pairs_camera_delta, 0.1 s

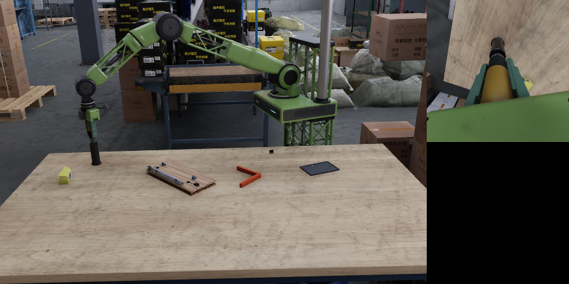R -572 -28 2043, 3 93 36, 69 25 -68, 34. Base. Camera 845, -3 -93 -37

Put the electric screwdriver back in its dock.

position x=+0 y=+1 z=+1 rotation rx=+0.0 ry=+0.1 rz=+0.1 grip=-10
